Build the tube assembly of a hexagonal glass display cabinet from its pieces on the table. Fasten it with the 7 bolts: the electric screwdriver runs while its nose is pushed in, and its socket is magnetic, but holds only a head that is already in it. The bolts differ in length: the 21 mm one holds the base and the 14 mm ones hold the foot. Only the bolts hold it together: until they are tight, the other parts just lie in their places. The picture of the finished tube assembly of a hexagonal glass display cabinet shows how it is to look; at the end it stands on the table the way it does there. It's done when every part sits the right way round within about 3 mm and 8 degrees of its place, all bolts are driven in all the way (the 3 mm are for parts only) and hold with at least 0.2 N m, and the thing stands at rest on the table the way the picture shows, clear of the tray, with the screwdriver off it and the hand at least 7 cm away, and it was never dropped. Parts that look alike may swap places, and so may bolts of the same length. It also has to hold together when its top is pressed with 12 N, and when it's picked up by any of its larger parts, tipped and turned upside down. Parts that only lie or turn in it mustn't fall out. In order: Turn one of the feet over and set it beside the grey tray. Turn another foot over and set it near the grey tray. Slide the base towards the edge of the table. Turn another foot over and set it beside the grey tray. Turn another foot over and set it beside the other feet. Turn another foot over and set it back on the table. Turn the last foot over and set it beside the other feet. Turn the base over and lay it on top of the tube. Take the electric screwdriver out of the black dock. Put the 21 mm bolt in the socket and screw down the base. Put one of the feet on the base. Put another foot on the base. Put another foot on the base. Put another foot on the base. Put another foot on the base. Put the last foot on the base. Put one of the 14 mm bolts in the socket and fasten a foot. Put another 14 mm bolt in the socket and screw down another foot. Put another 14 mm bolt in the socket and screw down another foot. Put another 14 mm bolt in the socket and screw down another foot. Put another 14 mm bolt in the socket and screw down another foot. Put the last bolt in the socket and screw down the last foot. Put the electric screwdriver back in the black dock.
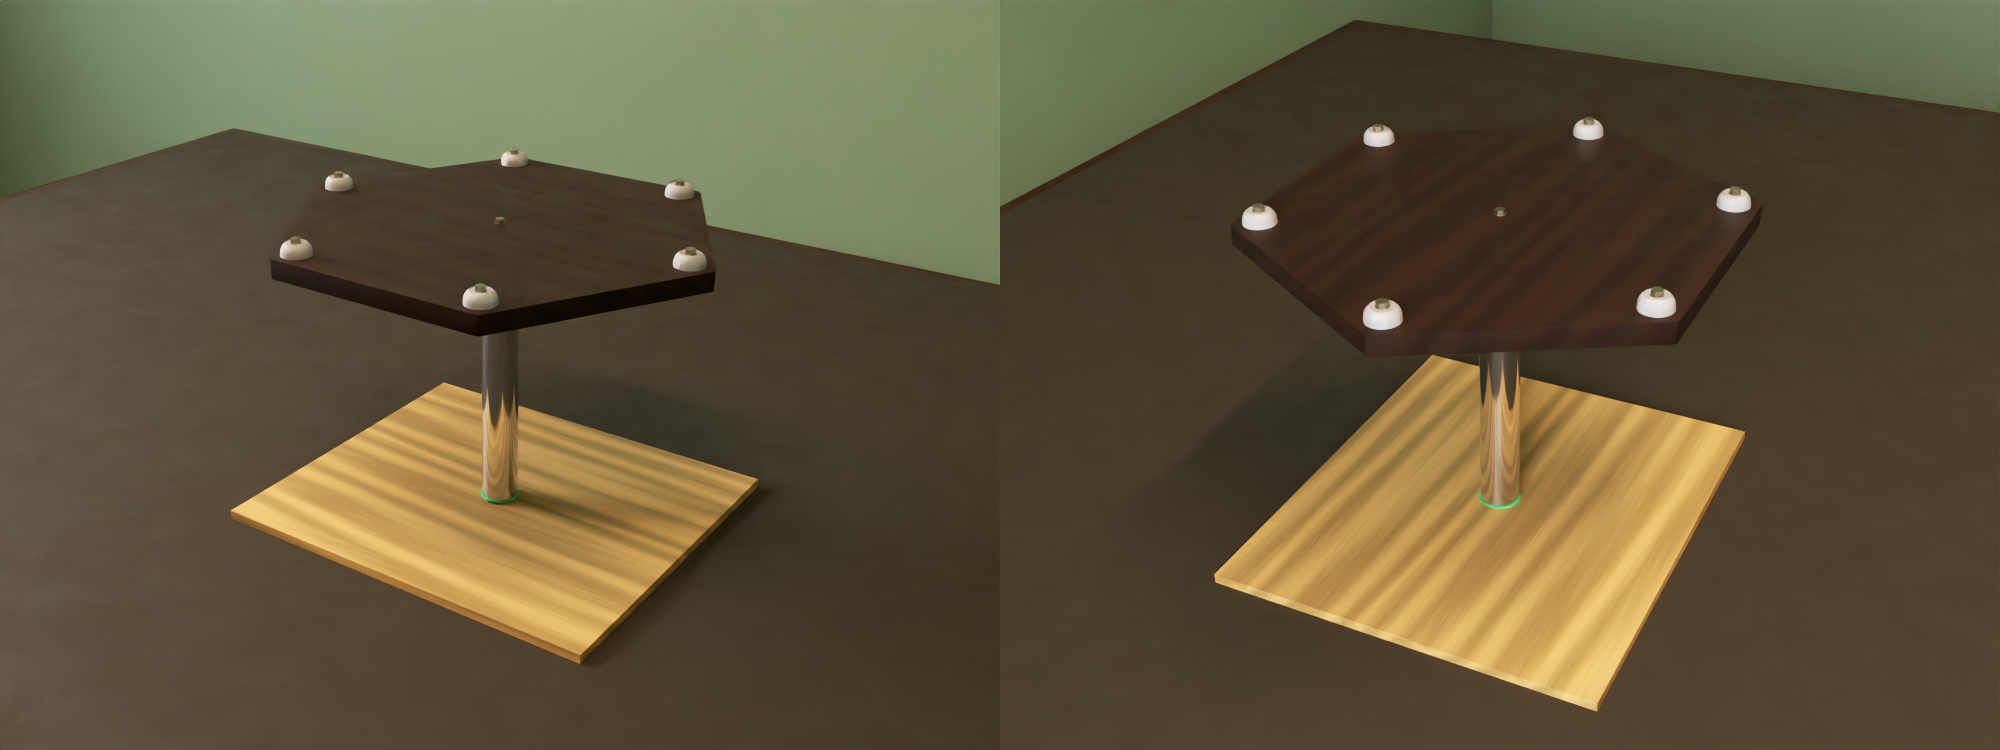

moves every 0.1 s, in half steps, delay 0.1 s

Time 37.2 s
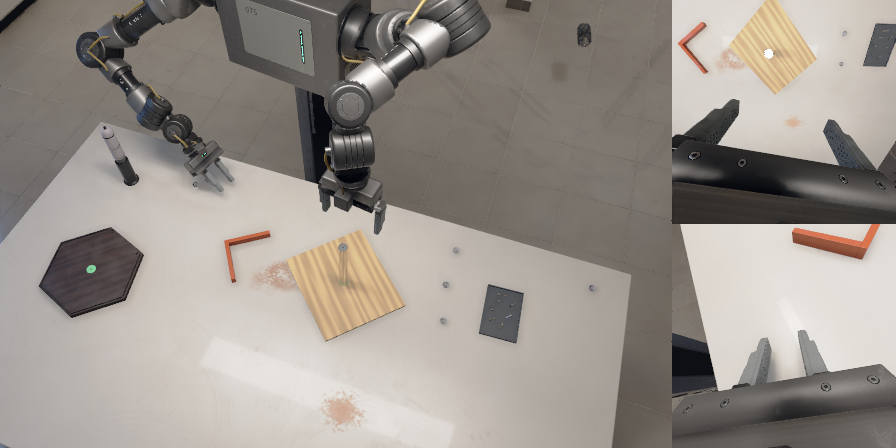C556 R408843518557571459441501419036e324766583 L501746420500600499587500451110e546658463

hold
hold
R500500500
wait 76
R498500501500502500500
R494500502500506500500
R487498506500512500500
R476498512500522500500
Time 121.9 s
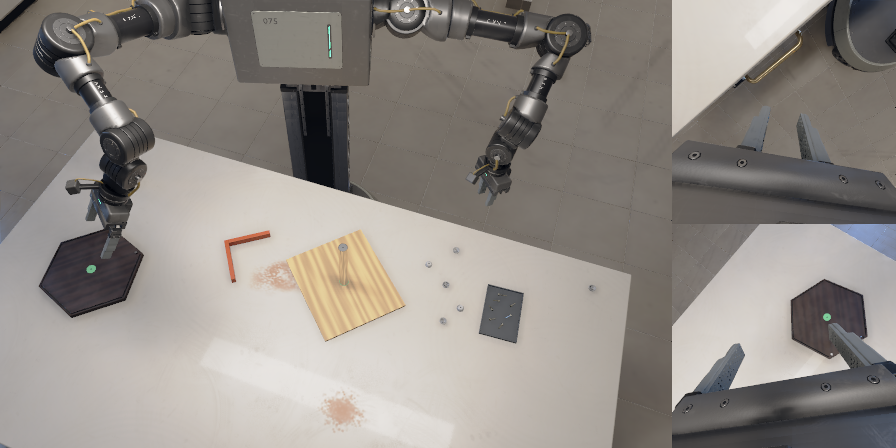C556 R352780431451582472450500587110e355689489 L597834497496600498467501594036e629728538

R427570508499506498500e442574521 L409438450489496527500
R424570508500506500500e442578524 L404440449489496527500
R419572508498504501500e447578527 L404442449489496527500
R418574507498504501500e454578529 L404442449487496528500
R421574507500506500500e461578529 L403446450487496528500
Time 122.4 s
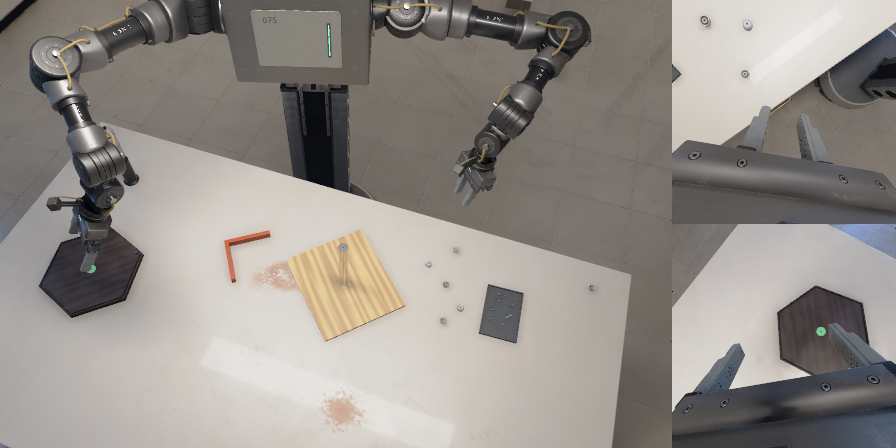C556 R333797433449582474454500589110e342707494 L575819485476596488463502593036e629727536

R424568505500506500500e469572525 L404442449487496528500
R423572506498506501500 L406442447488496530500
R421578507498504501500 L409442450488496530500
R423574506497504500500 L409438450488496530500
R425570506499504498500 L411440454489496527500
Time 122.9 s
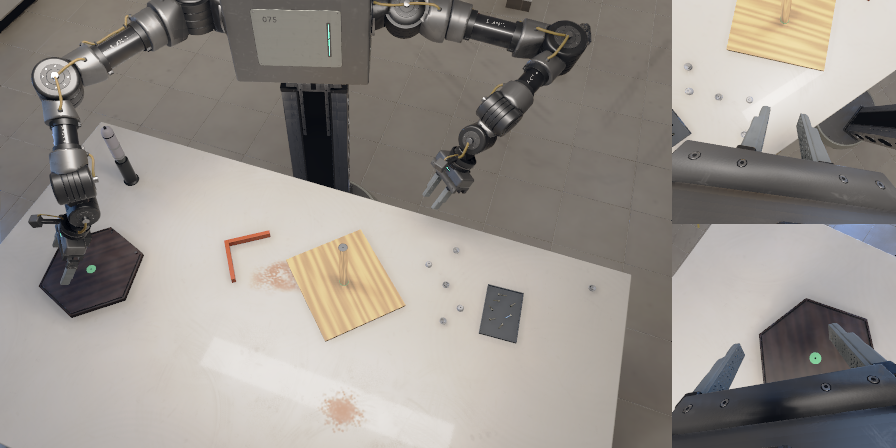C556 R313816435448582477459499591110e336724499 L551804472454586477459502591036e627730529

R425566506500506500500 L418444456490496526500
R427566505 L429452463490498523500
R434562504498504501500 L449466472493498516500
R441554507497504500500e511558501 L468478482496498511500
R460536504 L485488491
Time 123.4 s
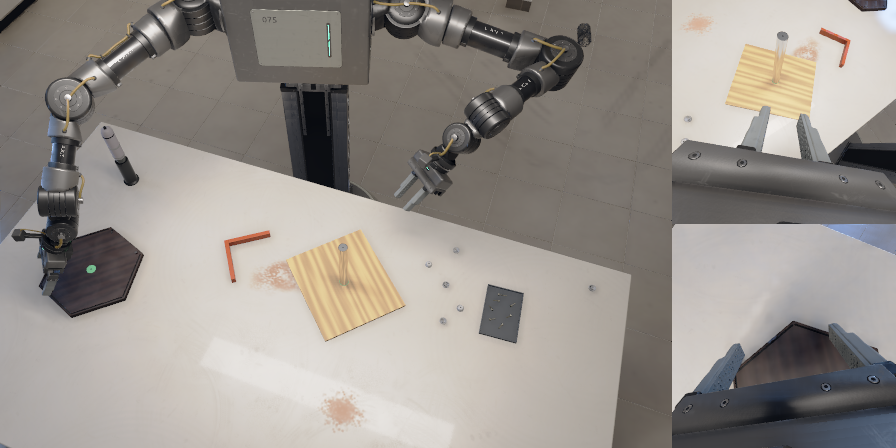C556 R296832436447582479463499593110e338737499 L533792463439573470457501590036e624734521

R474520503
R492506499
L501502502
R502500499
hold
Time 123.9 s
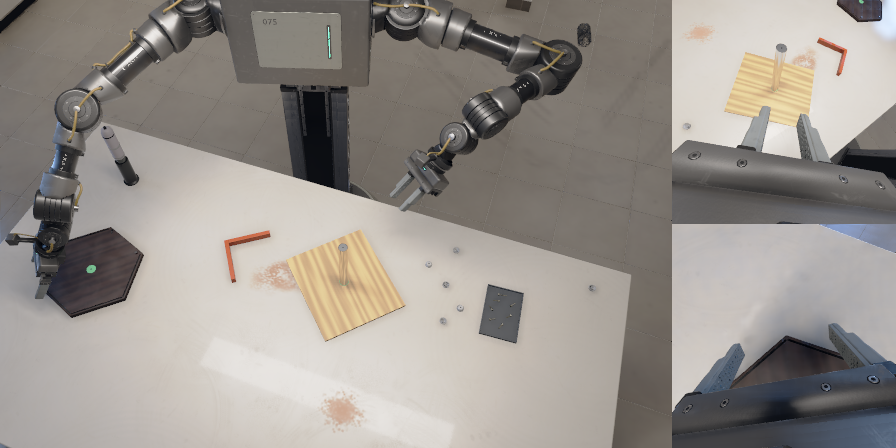C556 R288838438447582479464500593110e339744499 L530790461437571469456500590036e624735520

hold
hold
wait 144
R500504500
R498508501
R498516501
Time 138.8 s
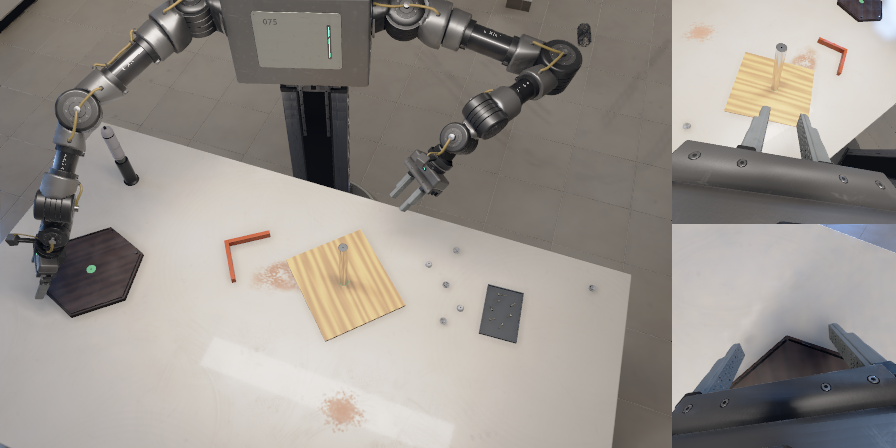C556 R288838437447582479464500593110e340744499 L530790461437571469456500590036e624735520

R497522500
R497530500
R497532500
R507530502
R512522506
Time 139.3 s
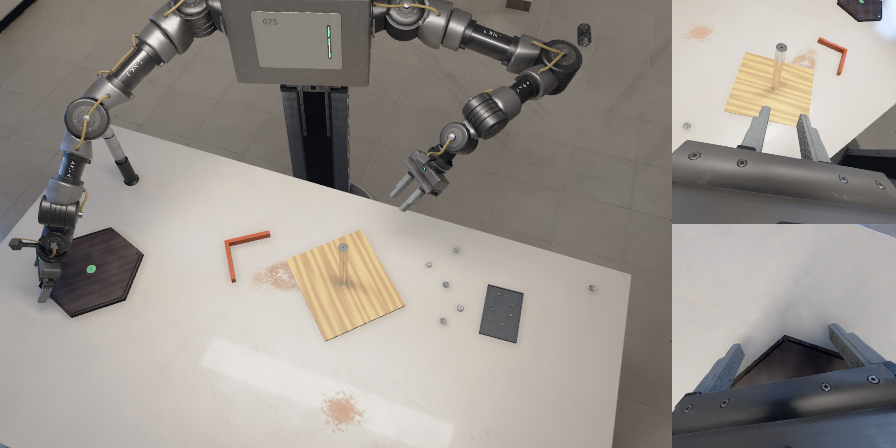C556 R288845437447582479464500593110e344750498 L530790461437571469456500590036e624735520

R528514509502496499500
R542506510502490496500
R560504513503486495500
R575508517504482492500
R585510516507480489500
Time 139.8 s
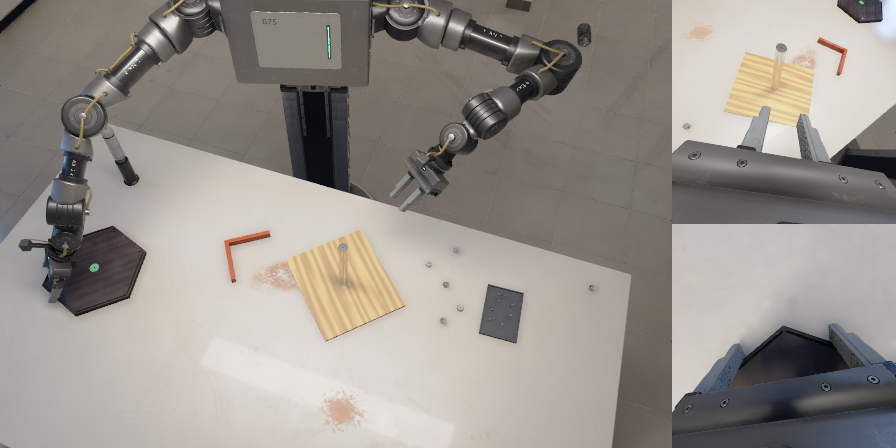C556 R293847439448582477460500592110e340748500 L530790461437571469456500590036e624735520

R592512516508478488500
R595514519508478488500
R596516523509478485500
R594518527509480485500e489486509 L503500500
R589520531511480486500 L500500500
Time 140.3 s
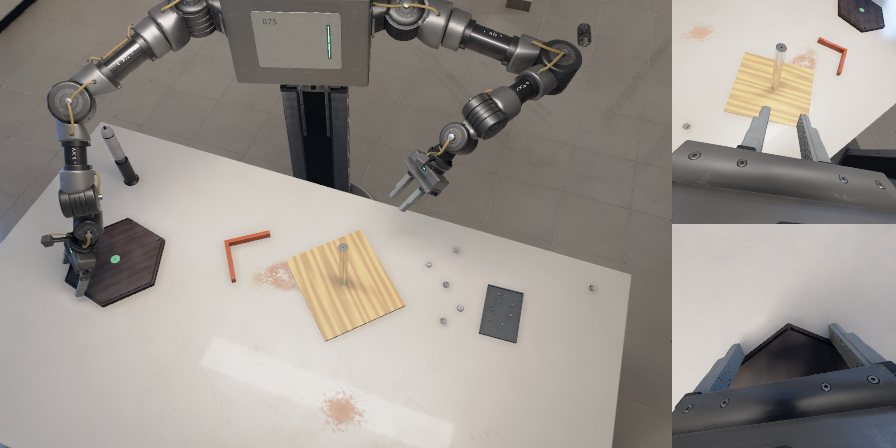C556 R310846442455585472446500584110e334742505 L530790461437571469456500590036e624735520

R591520537512480483500
R581520543513480484500
R575520539513478487500
R571518540511480488500
R569518547511482488500
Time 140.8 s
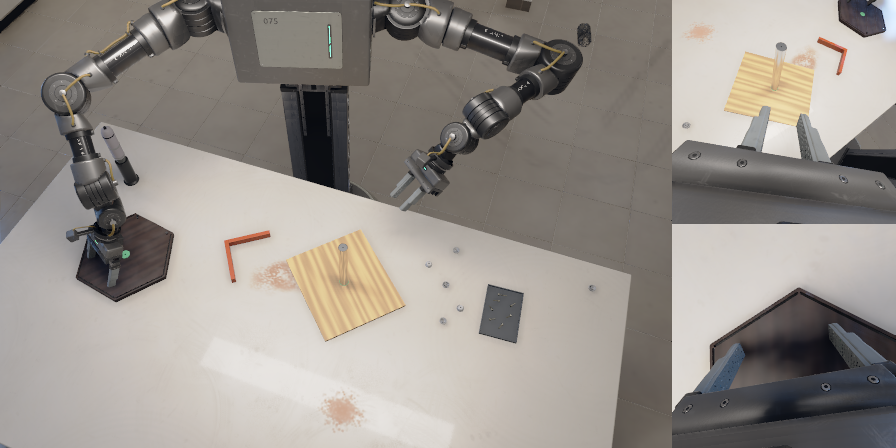C556 R328846448465589469434500575110e331738507 L530790462437571469456500590036e624735520

R568518553512484490500 L502500499
R568516556512484490500
R566516557514484489500e498496504
R561518559516484487500
R559520560516486487500
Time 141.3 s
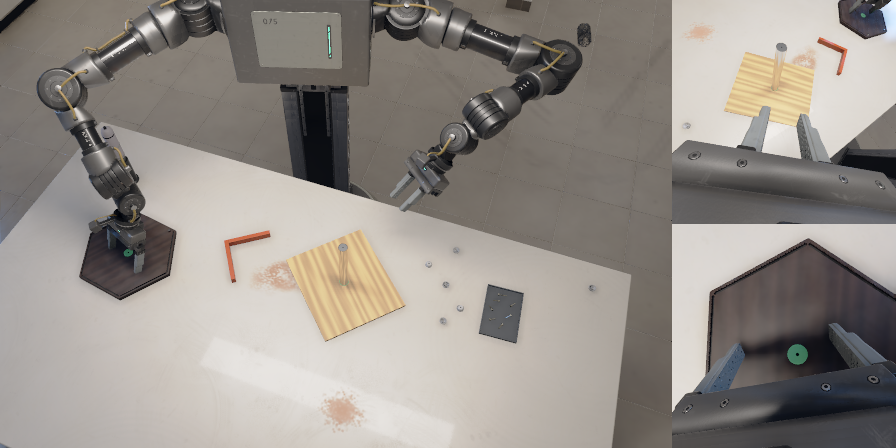C556 R343846458473591469425500566110e329737510 L530790461437571469456500590036e624735520

R555520561516486487500
R552520564515488490500
R548520566514490492500
R549520571514490492500e491522518
R545520572512490493500
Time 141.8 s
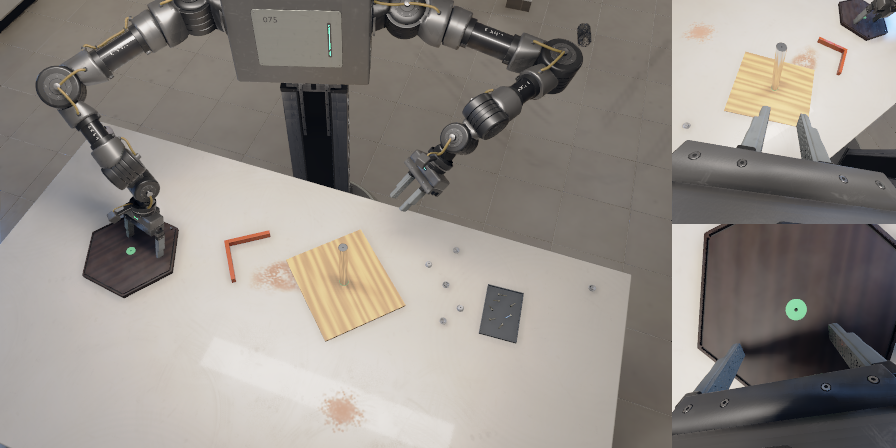C556 R355846469481594473419500558110e328737512 L530791461437571469456500590036e624734520

R540518568514492492500
R542520577515494490500
R537522578514496492500
R534522578514496492500
R536522579512498490500
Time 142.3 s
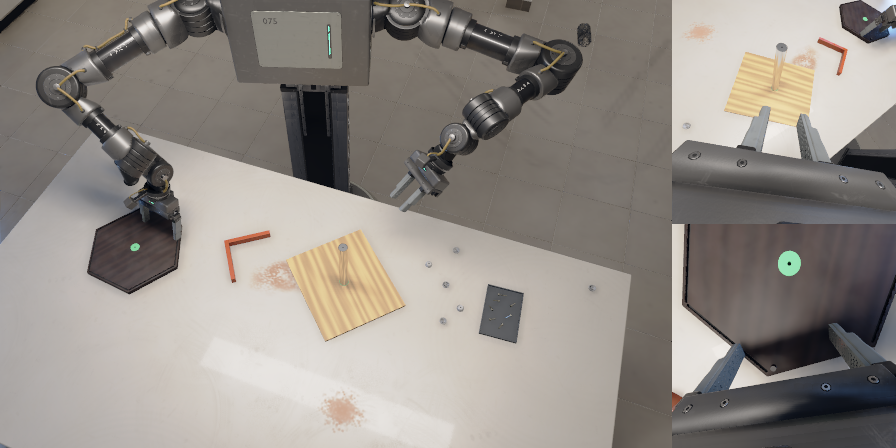C556 R364846483485596478415499553109e327740515 L530790461437571469456500590036e624735520

R532520577511502488500
R527518568510506487500e493510516
R497500497500500500500
hold
R501500494499500498500
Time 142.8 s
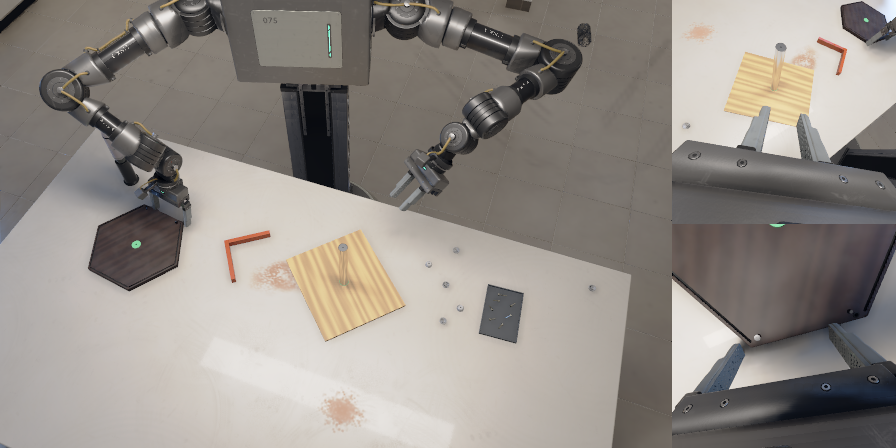C556 R368847494486598483414497551110e327742514 L530790462437571469456501590036e624735520

hold
hold
hold
hold
hold
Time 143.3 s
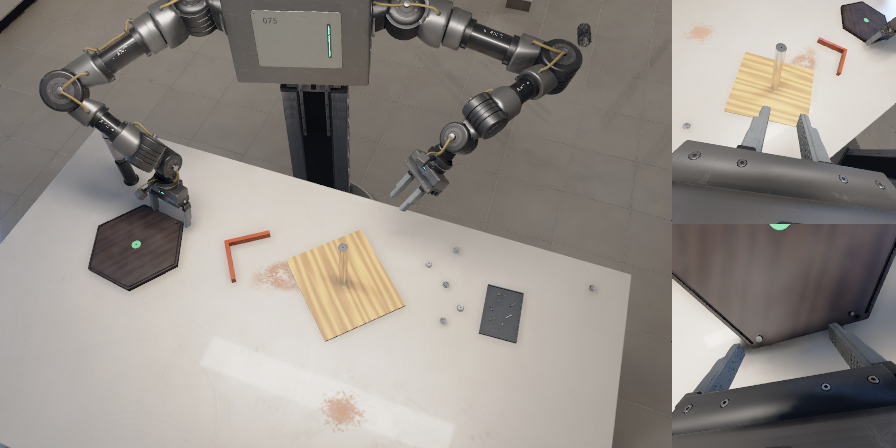C556 R369847494487598483414497551110e327742515 L530790462437571469456500590036e624735520

hold
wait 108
R501500502
R500498503
R501492504
R502484506
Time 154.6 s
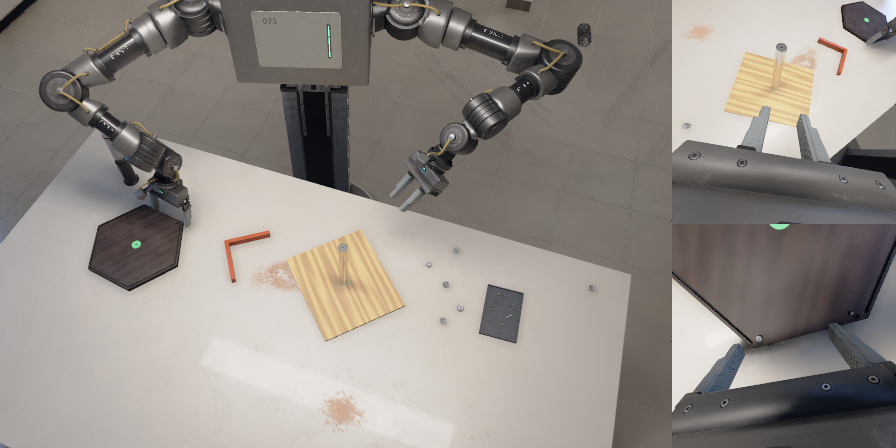C556 R369847494487598483414497551110e327742515 L530790461437571469456500590036e624735520

R505472506
R503462503
R493456495500502500500
R482458484500504500500
R466468471500510500500
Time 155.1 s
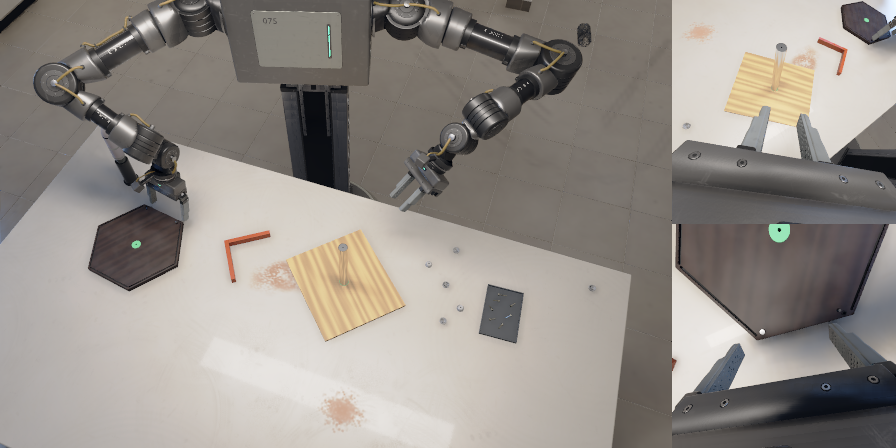C556 R368839494487598483415498552110e326738515 L530790461437571469456500590036e624735520

R452478456500514500500
R435488442499518498500
R420496433499520498500
R413500427499524498500e493484511
R413502427499524498500
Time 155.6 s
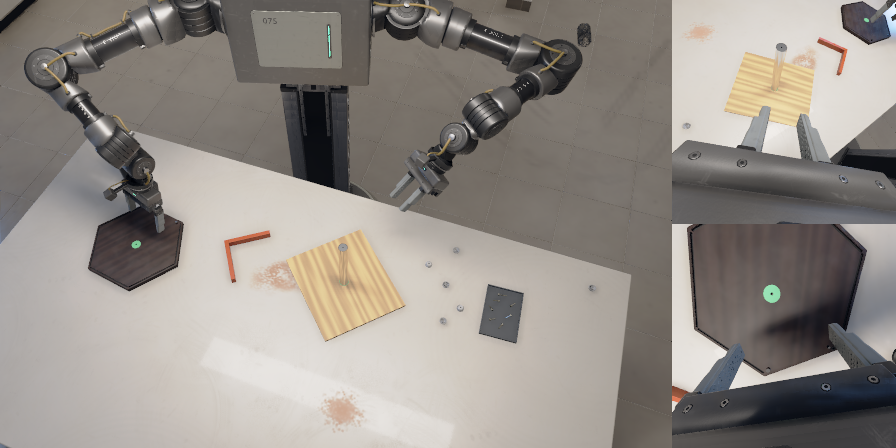C556 R353835481485598484423499564110e322732521 L530790461437571469456500590036e624735520

R416500431497522500500
R418500433497522500500
R418498430497522500500
R417498429498522501500
R423502434498520501500
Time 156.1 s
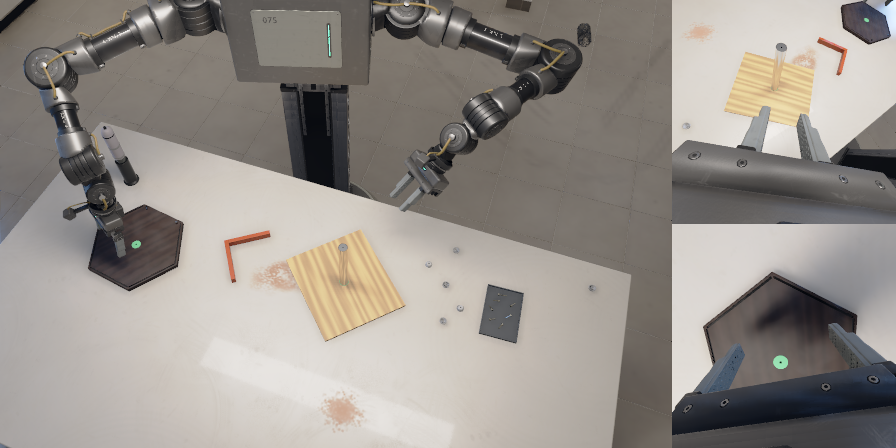C556 R332835463484598486437500578110e323731519 L530790461437571469456500590036e624735520

R435508442498518501500
R452514459498514501500
R469518474498508501500
R486518489498504501500
R495516497
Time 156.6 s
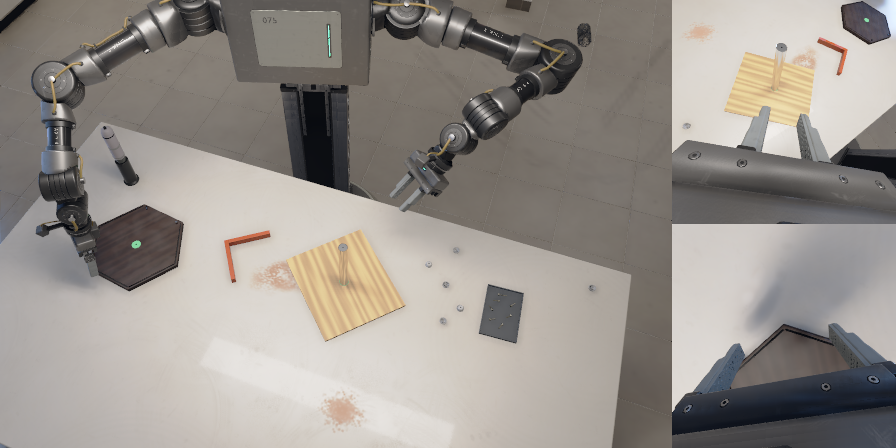C556 R319838452482598488447501585110e328734511 L530790461437571469456500590036e624735520

hold
R502502499
hold
hold
hold
hold
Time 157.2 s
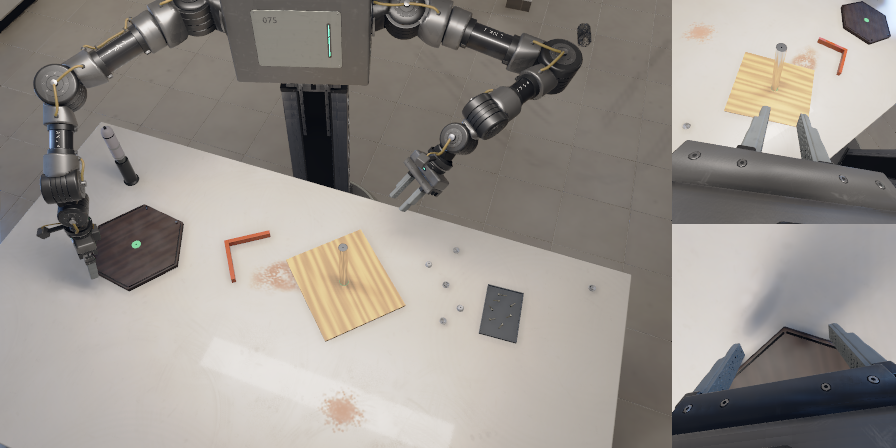C556 R319840452481597487447501585110e329735510 L530790461437571469456500590036e624735520

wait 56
R500502500
R498506501
R498512501
R497520503
R498528504e505510493
R498530504
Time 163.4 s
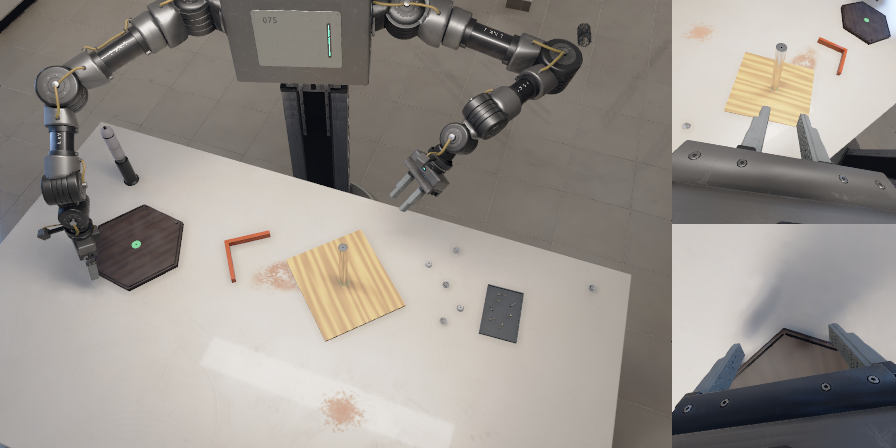C556 R318841452481597487447501585110e329737509 L530790461437571469456500590036e624735520

R498528504
R502524506
R506518508
R513508507499498498500
R519504508500496500500
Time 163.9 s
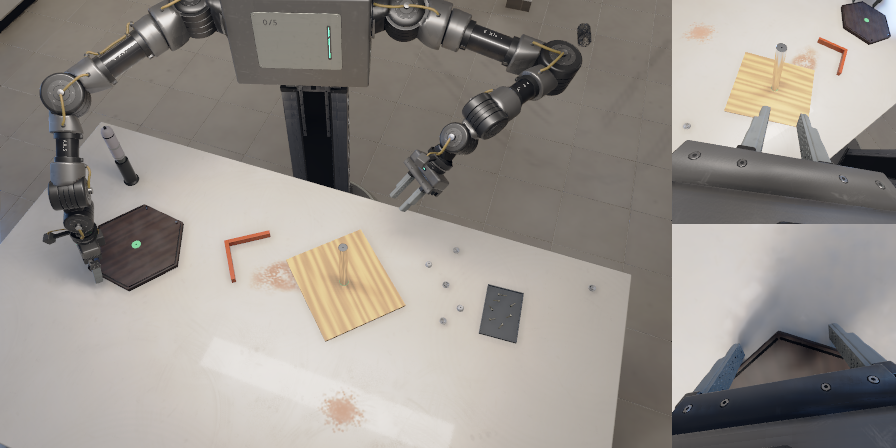C556 R319848453481597488447501585110e331740508 L530790461437571469456500590036e624735520

R523502510500494500500
R531502513502492499500
R532502518503490497500
R535502518505490496500
R535504518505490496500 L501500502
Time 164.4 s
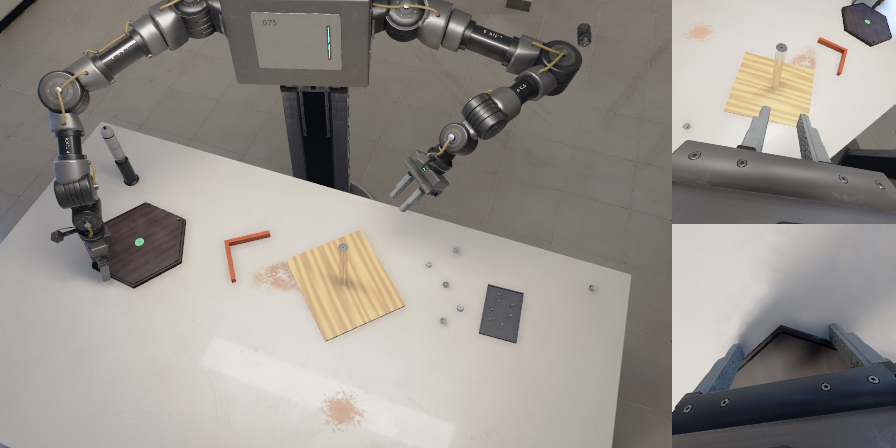C556 R323849454482597486445502583110e329739510 L530790461437571469456500590036e624736520

R535504518505490496500
R534504516503490497500
R534504516503490497500
R533504515503490497500
R527504514503492497500
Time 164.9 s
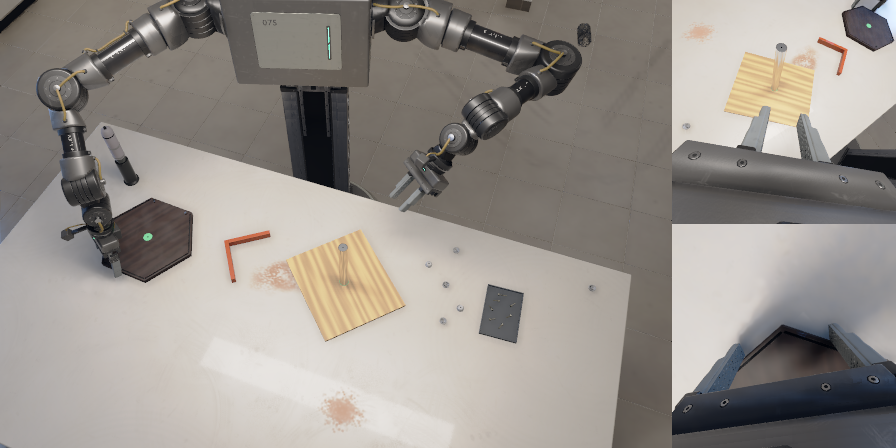C556 R330849457484598485439502579110e328739511 L530791461437571469456500590036e624736520

R523504512503494497500
R516504510
hold
hold
hold
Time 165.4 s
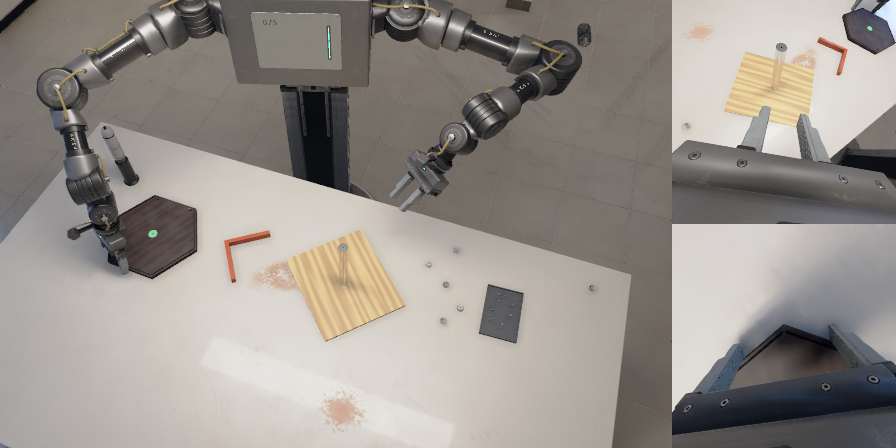C556 R333849459485598486436501577110e328739511 L530791461437571469456500590036e624736520

hold
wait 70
R507502505
R509502505502498499500
R516502510502496499500
R524502514502492499500
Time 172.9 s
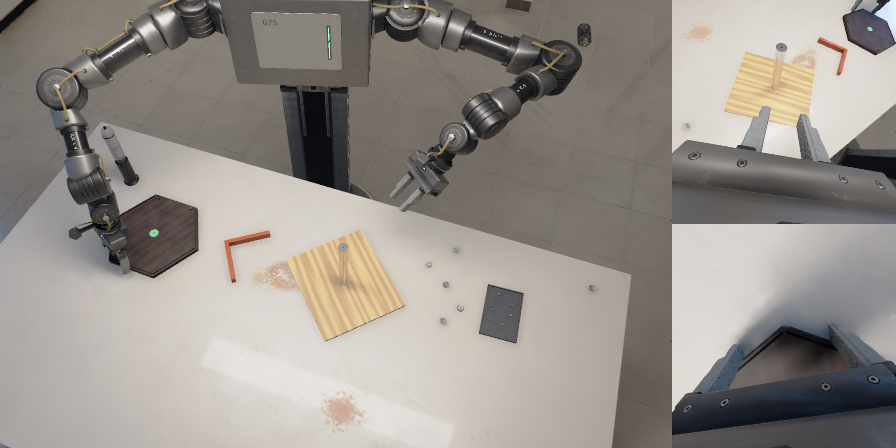C556 R334849459485598486435501576110e328739512 L530790461437571469456500590036e624736520

R534502519503490497500
R538502521503490497500
R540504524506490498500
R540502527504488499500
R537502527503488497500
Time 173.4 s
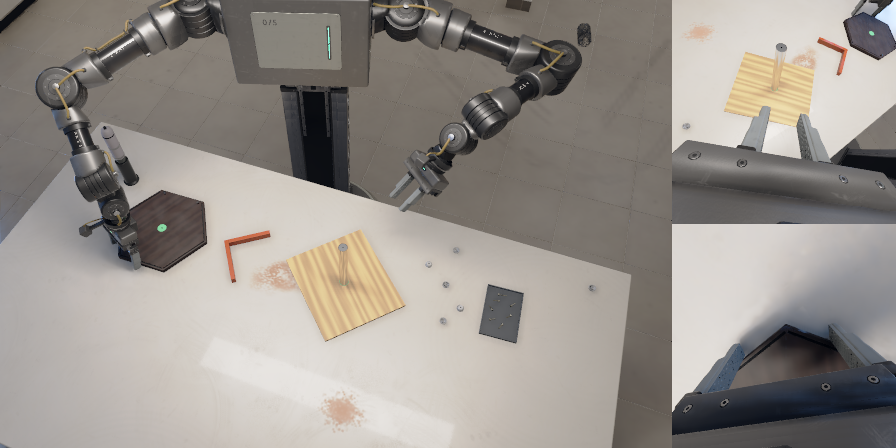C556 R341849462487598485430501572110e328739512 L530790461437571469456500590036e624736520

R535502528503488497500e500496500
R534502529503490497500
R534500529503490497500
R534500529503490497500
R535502531504490499500
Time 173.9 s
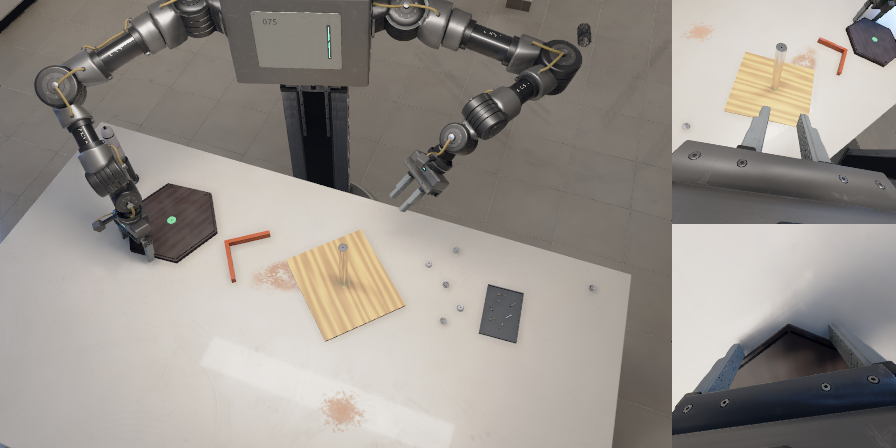C556 R349849468489598485425501566110e327738513 L530791461437571469456500590036e624735520

R536502532505490496500
R532500530505490496500
R532502530503492497500
R531502532504492499500
R532502536504490499500
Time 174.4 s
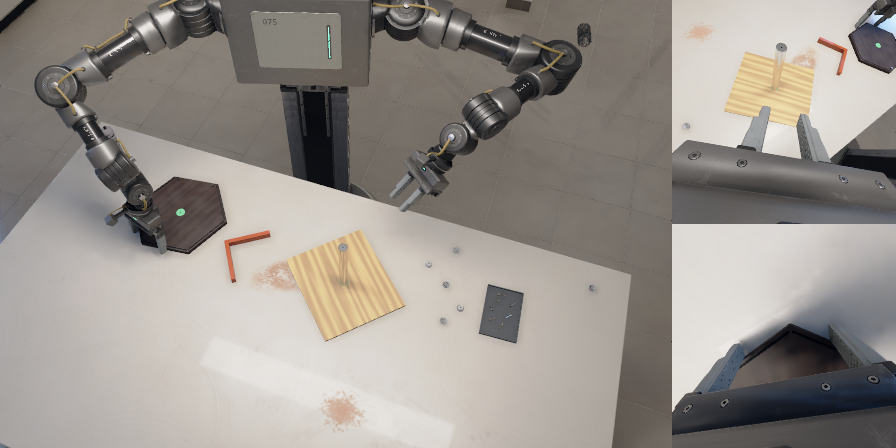C556 R356849474491598485421502561110e327739514 L530791461437571469456500590036e624735520

R530502537504490499500
R527502537503492497500
R526504535503494497500
R526502538506494498500
R526502538506492498500
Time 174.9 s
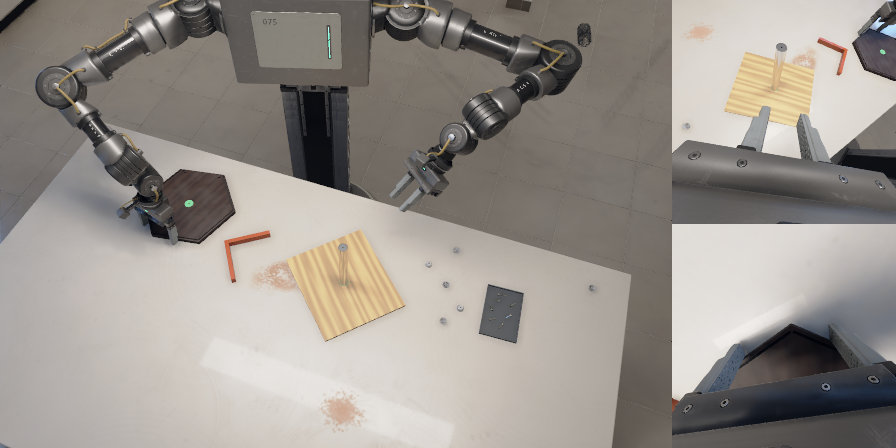C556 R362849480492599486418502557110e326740515 L530790461437571469456500590036e624735520

R525502537
R523502535504492499500
R518502529
R512502521
R507502515
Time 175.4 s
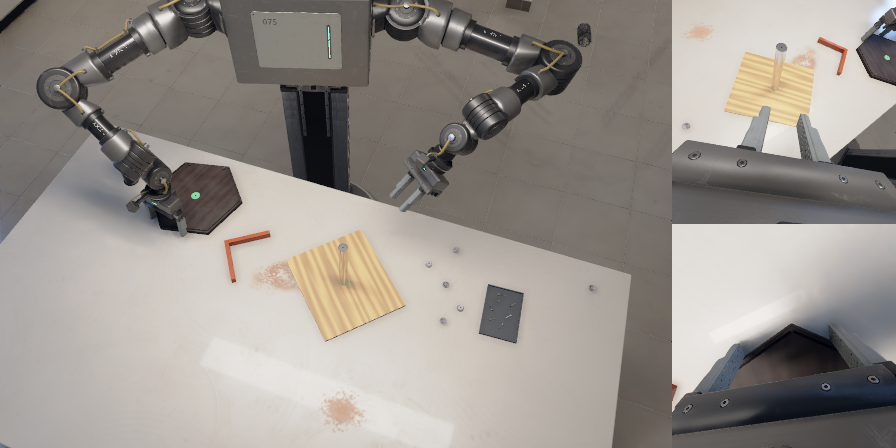C556 R367849487493599487416501553110e326741515 L530791461437571469456500590036e624735520

hold
hold
R502502506502498499500
hold
hold
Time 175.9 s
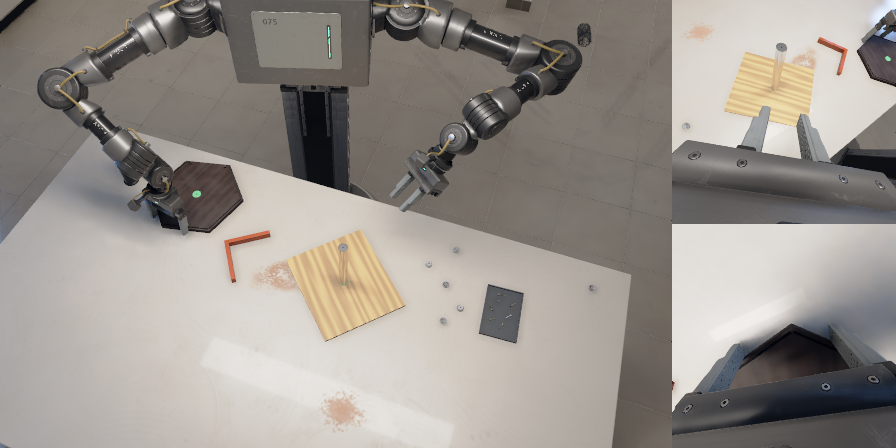C556 R368849488494599487415501553110e326741516 L530791461437571469456500590036e624735520

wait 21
R502502506
R503502510e503496495
R507500515
R510500522503498500500
R514500530504498499500
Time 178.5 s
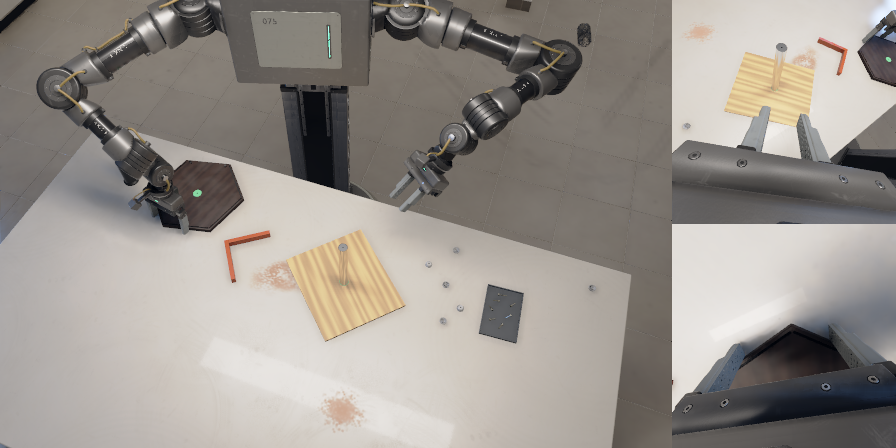C556 R368849489494599487415502553110e327740515 L530790461437571469456500590036e624735520

R517502540
R518502542503498497500
R517502540
R516502539504498499500
R514500540
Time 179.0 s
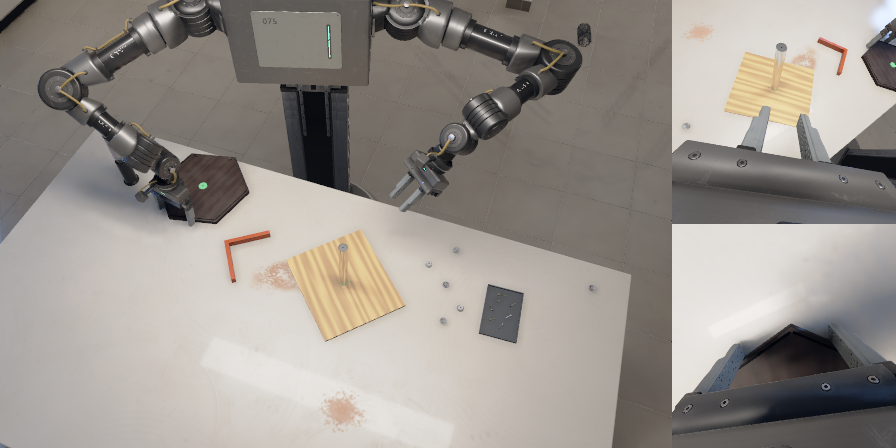C556 R372849496495599488415502553110e326742517 L530791461437571469456500590036e624735520

R512498537
R512500537503498497500
R509500537504500499500
R507500538504500499500
R506500536503502500500
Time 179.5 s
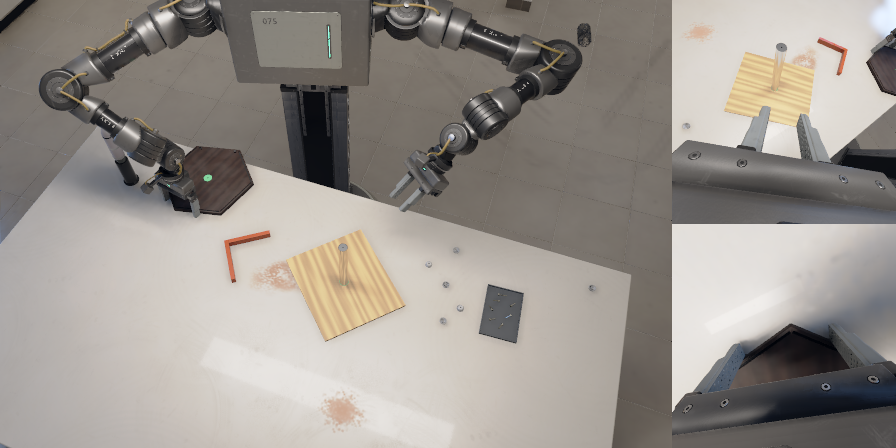C556 R374849504495599490416501554110e326743518 L530791461437571469456500590036e624735520

R506500533
R508500535503500497500
R508498535503502497500
R508500535
R506500533503502500500
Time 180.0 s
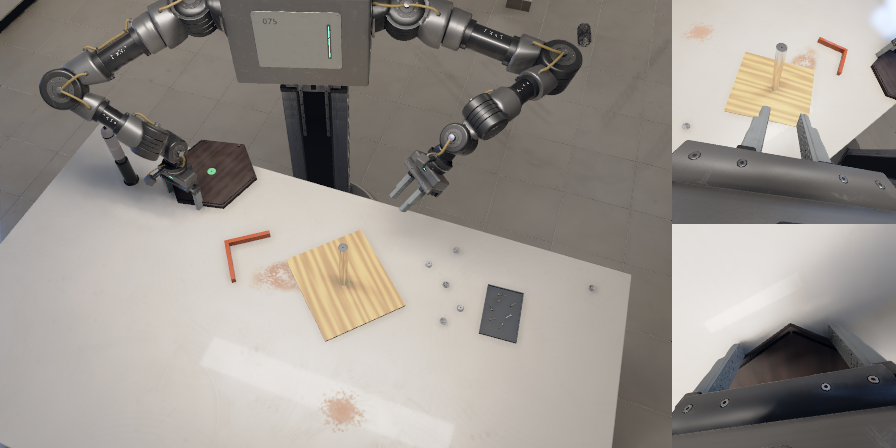C556 R376849511496600491417502556110e325745521 L530791461437571469456500590036e624735520

R504500530
R504500527
R501500520e498496501
R498496510502500499500
R494482499
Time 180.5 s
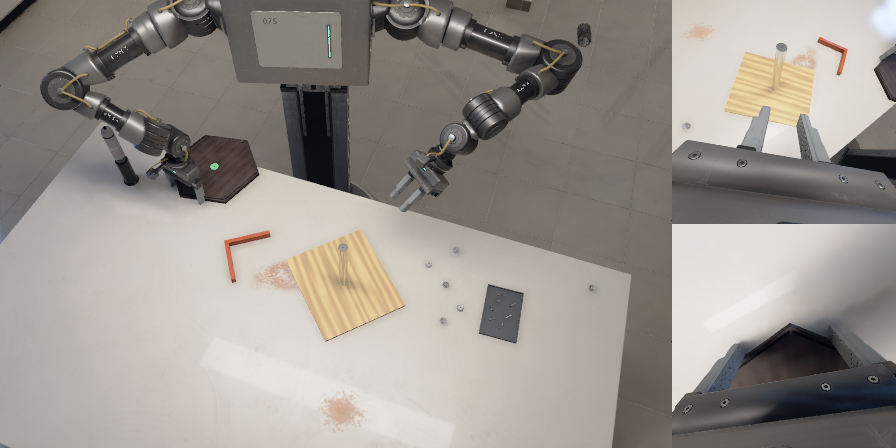C556 R376849516496600491418502558110e324746522 L530791461437571469456500590036e624735520

R490462488
R488444479
R488436479
R489442483
R491456489
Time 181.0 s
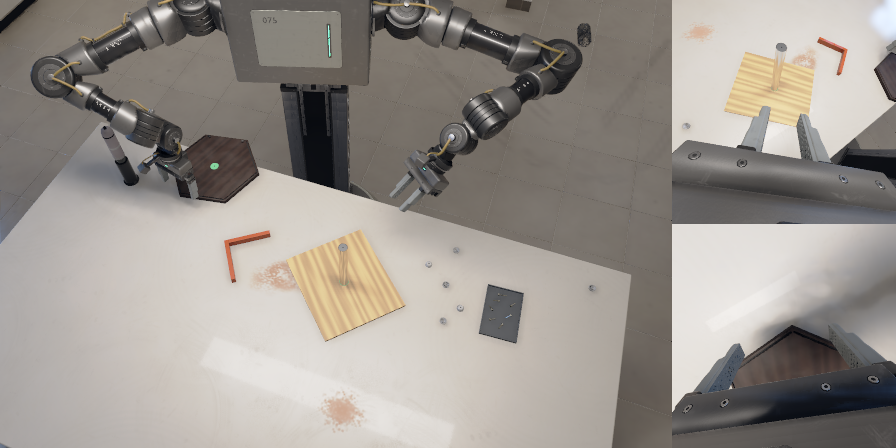C556 R374837513496600492418502557110e322738523 L530791461437571469456500590036e624735520

R492474493
R496488498
hold
hold
hold
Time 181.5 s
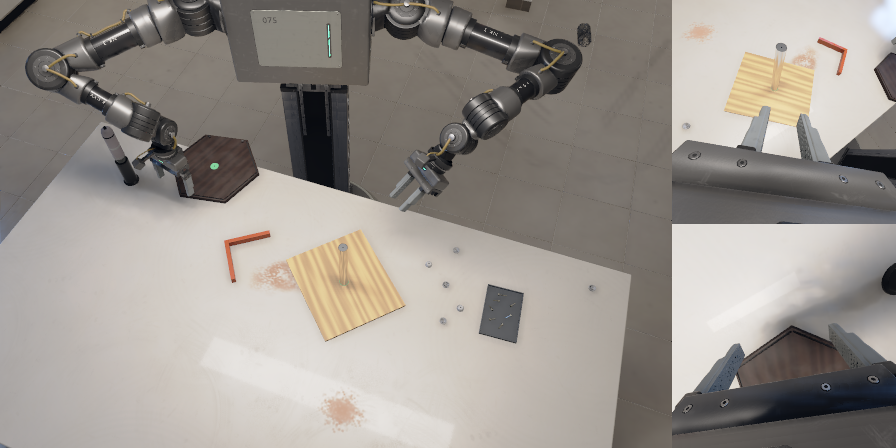C556 R373832512496600492418501557110e321734524 L530790461437571469456500590036e624735520

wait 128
R500500500500498500460
R502494490500496500460
R505486481499494498460
R510474461498486494460
R514462445497478493460
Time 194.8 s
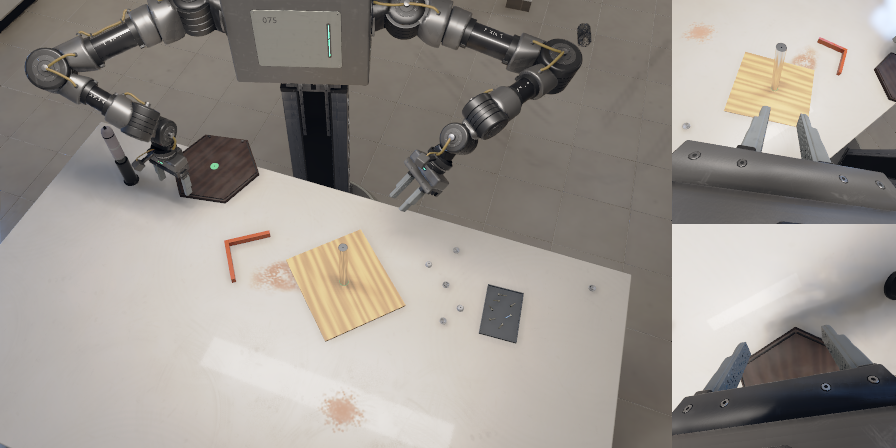C556 R373830509497600491416502554086e321733523 L530790461437571469456500590036e624735520

R522450428492472491460
R527442419491468489468e503460485
R530436416491466489500 Le500502500
R532432412488462489500
R538430410486458489500
